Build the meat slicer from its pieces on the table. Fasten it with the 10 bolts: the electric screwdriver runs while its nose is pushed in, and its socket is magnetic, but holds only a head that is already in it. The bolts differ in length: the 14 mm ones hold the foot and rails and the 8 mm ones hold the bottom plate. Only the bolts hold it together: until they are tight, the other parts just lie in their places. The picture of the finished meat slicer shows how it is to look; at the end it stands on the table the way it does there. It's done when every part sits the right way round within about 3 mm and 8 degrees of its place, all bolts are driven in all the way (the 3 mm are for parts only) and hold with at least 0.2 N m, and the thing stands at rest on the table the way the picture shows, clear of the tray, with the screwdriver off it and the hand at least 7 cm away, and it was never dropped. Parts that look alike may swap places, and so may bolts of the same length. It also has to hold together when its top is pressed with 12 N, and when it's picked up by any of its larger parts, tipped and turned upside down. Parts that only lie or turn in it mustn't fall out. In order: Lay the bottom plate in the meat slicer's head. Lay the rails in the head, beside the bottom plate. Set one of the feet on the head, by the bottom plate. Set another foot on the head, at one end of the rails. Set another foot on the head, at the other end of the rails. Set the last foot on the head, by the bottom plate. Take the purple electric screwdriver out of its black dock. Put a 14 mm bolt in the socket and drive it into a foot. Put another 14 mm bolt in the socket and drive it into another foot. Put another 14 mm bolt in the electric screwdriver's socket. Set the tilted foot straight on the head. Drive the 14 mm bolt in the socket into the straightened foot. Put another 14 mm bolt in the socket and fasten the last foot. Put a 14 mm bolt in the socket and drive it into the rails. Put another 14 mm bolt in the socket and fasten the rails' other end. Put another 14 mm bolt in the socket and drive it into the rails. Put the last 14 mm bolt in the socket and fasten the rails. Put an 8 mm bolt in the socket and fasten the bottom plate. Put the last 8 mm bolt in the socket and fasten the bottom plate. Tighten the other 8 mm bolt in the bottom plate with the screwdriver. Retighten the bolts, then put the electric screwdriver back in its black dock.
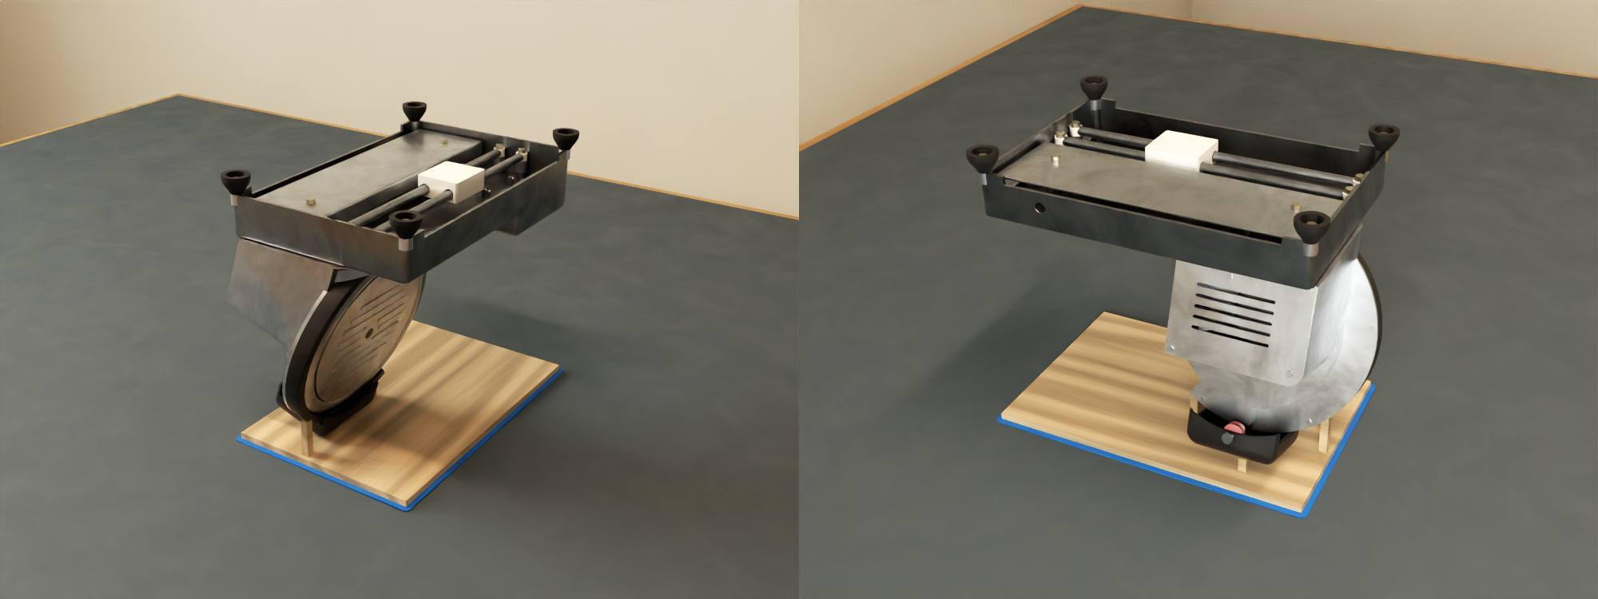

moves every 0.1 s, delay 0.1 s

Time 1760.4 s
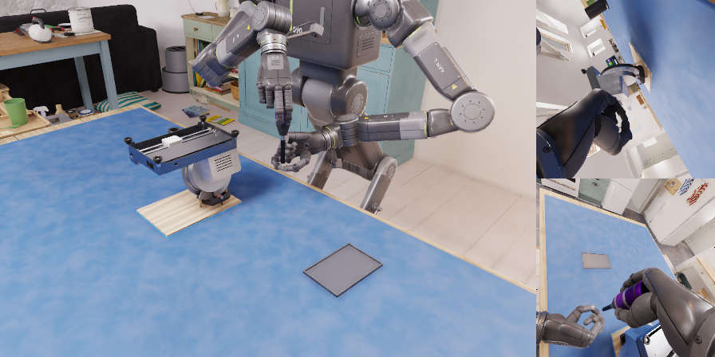C529 R506591489505600502502501400027t517527625i524570625m506569625r490543556l478542551e457581564 L507628489459520411591500458000t518458606i519448607m507456567r490458559l479459554e618592498

hold
hold
hold
hold
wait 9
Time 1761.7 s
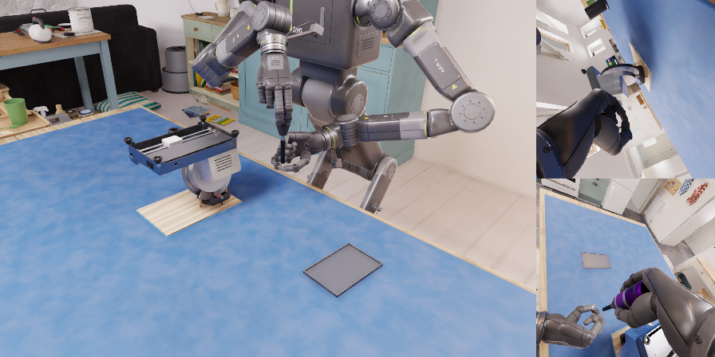C529 R506591489505600502502501400027t517527625i524570625m506569625r490543556l478542551e457581564 L507628489459520411591500458000t518458606i519448607m507456567r490458559l479459554e618592498

hold
hold
hold
hold
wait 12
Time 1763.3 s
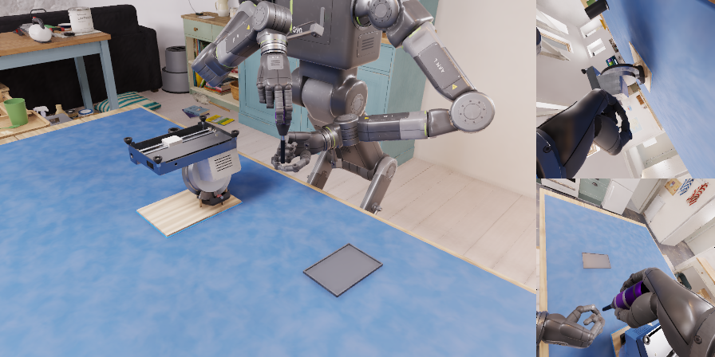C529 R506591489505600502502501400027t517527625i524570625m506569625r490543556l478542551e457581564 L507628489459520411591500458000t518458606i519448607m507456567r490458559l479459554e618592498

hold
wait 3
R498496501 L500499502t500500499i500499500m500500501r500501501l500500501
R496493501498499500500e492493500 L501499503t499504500i499495500m500500502r500500502l500500503
R488489500494497499500e480491508 L500499500502499499500t500507501i499492501m500502504r500502506l500500503
